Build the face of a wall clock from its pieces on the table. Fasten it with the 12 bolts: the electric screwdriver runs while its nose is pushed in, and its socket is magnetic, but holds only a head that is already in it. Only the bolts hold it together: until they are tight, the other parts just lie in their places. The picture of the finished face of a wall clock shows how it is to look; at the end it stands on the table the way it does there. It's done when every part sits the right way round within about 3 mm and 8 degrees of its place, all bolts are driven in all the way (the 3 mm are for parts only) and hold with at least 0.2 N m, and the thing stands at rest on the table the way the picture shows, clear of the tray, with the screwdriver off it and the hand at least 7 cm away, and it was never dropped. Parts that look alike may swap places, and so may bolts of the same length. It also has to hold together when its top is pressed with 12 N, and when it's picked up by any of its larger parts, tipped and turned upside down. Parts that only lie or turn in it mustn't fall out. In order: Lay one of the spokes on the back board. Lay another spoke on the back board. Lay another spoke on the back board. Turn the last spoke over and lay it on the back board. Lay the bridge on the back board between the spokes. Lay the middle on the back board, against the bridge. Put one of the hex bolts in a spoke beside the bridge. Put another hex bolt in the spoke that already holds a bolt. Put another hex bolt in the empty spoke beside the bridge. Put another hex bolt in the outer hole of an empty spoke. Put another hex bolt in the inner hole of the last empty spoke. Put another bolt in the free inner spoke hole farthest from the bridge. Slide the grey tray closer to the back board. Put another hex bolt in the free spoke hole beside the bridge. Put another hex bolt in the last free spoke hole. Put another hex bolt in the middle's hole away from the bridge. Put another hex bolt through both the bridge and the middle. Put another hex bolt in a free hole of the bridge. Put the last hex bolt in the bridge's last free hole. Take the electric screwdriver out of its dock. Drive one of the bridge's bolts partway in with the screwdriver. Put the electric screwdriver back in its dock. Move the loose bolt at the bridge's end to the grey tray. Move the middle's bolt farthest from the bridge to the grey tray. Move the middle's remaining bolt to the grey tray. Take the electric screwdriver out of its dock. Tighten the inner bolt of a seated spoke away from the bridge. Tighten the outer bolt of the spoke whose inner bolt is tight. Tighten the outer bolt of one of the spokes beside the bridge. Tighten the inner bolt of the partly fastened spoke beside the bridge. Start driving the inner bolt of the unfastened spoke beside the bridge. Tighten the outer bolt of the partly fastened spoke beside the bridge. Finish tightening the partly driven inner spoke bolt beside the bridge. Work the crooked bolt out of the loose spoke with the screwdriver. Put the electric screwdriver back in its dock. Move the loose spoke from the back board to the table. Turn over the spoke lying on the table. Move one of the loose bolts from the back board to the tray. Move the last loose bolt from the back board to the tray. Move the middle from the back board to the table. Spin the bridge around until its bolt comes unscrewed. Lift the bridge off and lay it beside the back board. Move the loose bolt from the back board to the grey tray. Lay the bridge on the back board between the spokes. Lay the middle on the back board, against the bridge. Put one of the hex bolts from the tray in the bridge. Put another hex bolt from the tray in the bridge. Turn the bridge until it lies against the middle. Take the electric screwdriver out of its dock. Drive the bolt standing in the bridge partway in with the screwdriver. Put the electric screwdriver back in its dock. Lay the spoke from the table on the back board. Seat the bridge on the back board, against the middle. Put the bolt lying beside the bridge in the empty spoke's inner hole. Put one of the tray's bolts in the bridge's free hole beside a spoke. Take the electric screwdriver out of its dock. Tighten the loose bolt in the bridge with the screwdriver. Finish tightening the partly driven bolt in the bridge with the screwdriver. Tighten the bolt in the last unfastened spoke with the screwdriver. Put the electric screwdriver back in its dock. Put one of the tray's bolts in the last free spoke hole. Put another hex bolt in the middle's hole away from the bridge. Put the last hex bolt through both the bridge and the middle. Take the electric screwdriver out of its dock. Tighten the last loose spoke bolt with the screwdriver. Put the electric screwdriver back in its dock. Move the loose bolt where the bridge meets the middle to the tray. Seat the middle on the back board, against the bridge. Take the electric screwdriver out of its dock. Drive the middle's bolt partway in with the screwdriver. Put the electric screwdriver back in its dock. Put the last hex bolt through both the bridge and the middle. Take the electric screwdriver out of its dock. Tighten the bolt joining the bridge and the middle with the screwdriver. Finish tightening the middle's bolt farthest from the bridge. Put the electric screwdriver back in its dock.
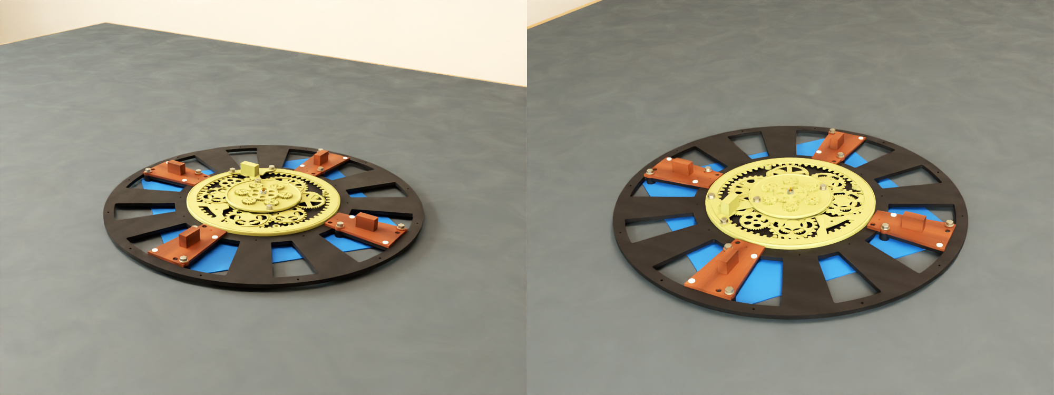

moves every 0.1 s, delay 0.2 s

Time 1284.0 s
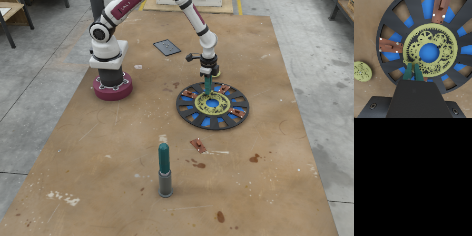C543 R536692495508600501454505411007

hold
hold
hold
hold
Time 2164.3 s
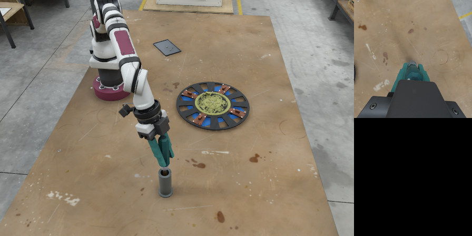C543 R496656375528594480443499418028

R499506500
R499503501
hold
hold
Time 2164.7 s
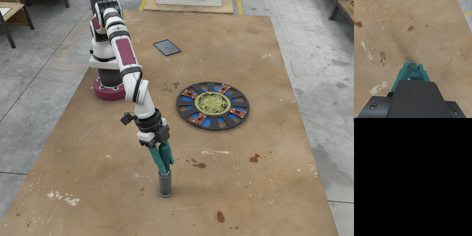C543 R496664375528594480443499418028

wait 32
R500501500501500500524
hold
R500501501500500500500
hold
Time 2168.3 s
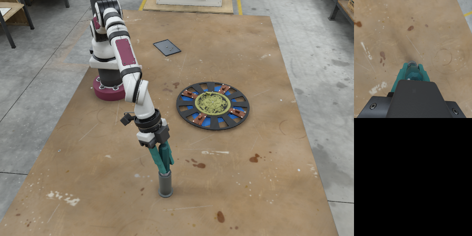C543 R496664375528594480443499418028

hold
hold
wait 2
R500498500
R498492501
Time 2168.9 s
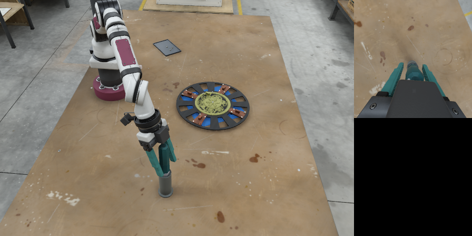C543 R496665375528594480443499418052

R495484503
R492472506
R490463508
R488458509
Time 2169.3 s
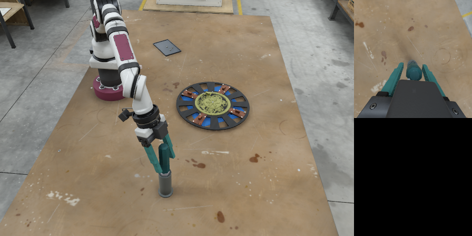C543 R494660376529594479443499418052

R488459512500498501500
R490468521500495502500
R494480531500491503500
R498491541499486505500
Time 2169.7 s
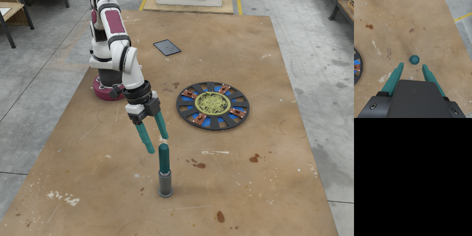C543 R490643380528594479445498417052

R500497549499483506495
R501501555499481507500
R502502558499480507500
R502503558499479507500
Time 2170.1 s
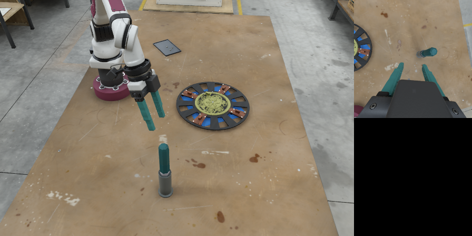C543 R489639398526595482463493407047

R502504558499478506495
R501506558500479506500
R501506558500479506500
R502506559501479506500
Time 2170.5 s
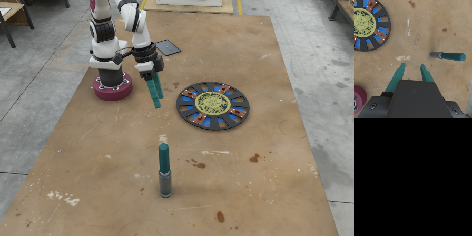C543 R490640419523596485489487401042

R502506559501479506496
R502507558501479505500
R501507557501478505500
R501509557501478505500
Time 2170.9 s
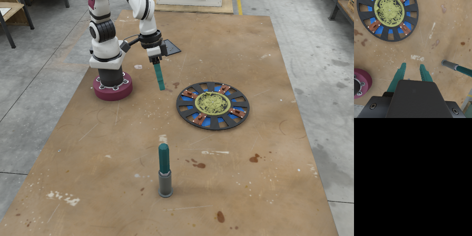C543 R490643446518598490522486404038

R502510557502479504495
R502510557502480504500
R502510555502480504500
R501510553502480503500
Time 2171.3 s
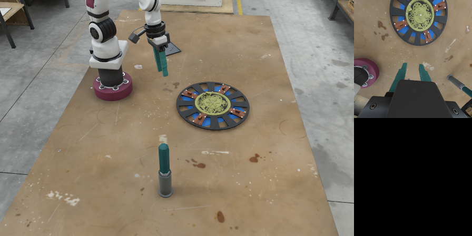C543 R491647469514599494551488415033

R501511551503481503496
R502511549503482502500
R503511548503483502500
R503511548503483502500
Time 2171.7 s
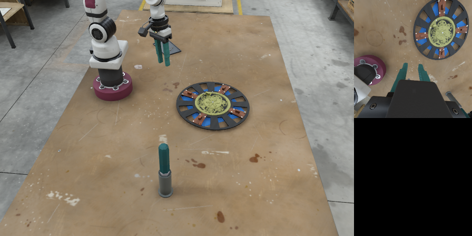C543 R491651491510600498573491432029

R503512548503482502496
R501513549504482502500
R500514550504482502500
R501516551504481502500
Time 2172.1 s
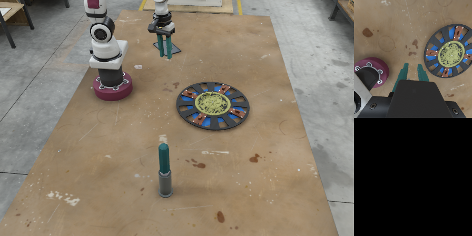C543 R492656511506600501587495452025

R502517552504480502496
R502518554504480502500
R502518556504480501500
R502518557505480501500
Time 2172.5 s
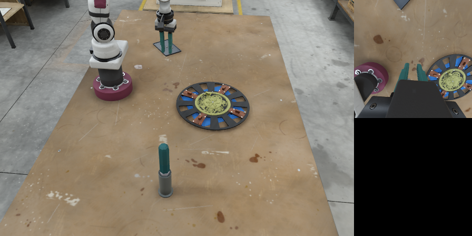C543 R492663532502600505597499477021

R501518556505480501495
R501519554505480501500
R501520553506480501500
R502519553506481501500
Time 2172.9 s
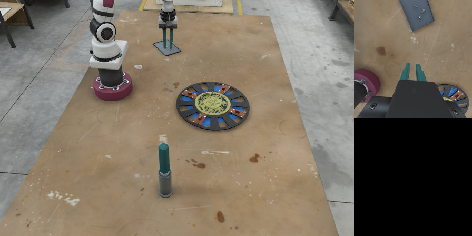C543 R492670555498600508600502506016

R502519553506481500494
R502520553506480500500
R501522552506481500500
R501523545505484500500
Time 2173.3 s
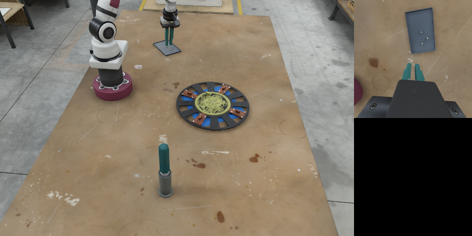C543 R493678574494599512596502530010

R500523535504488500500
R500519521503493499500
R500514509503497499500
R500508503
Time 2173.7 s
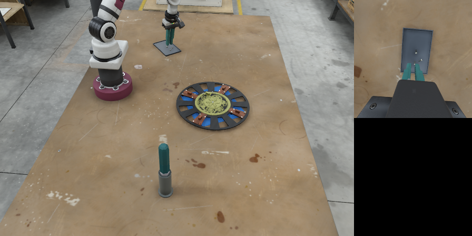C543 R492687592490598515586501551010

R500503501501500500500
hold
hold
hold
hold
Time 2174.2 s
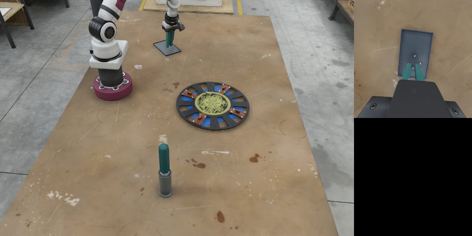C543 R492691594490598517585500553010

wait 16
R501501498
R504505494
R506508492
R506509493
R504508495
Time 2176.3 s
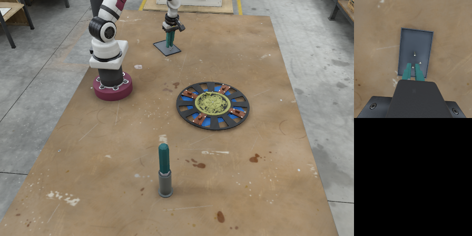C543 R493692593490598517585500553010

R502507497
R500506499
R500504500
R500503500
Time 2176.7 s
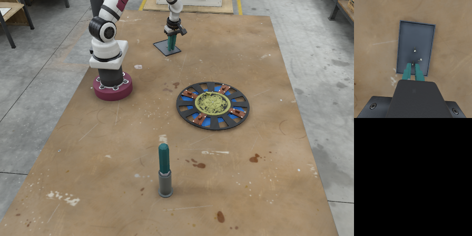C543 R495695591490598517585500553010

hold
R500501500500501500490
hold
R500501500500500500500
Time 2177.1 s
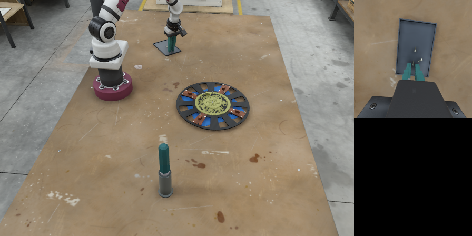C543 R495696591490598517585499553010

hold
hold
hold
hold
hold
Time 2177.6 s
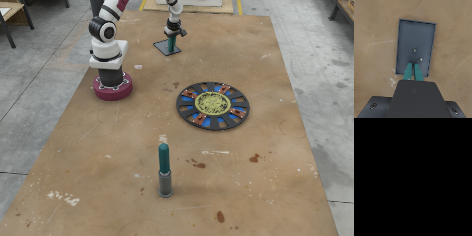C543 R495696591490598517585499553006

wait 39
R500499500
R499494500
R500487498500502501500
R501481492500508503500
R503479484500515506500
R505482476499524510500
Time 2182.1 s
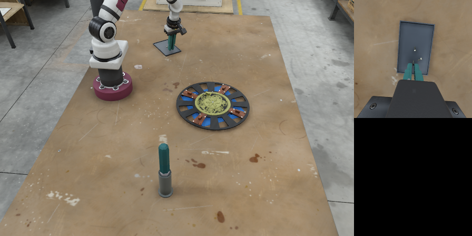C543 R495693591490598517586500551006

R506486471498531513500
R506488468498534514500
R506489468499535514500
R507490469499535515500
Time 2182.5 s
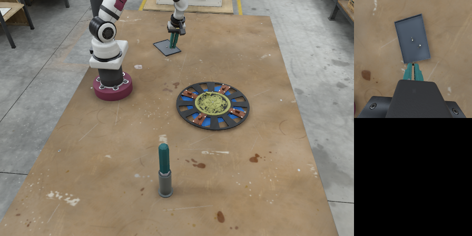C543 R497685580483596522598514516006

R508490470500535515500
R507491470500535515500
R507492471501535515500
R508492471501535516500
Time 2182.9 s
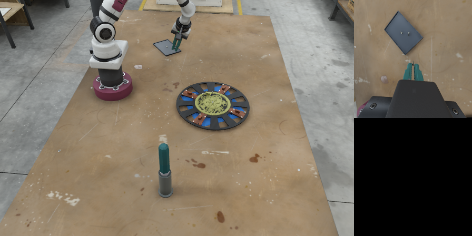C543 R501681567477592532588534468006

R509493472502534516500
R510493472503534516500
R510494471503535515500
R511495471503535515500
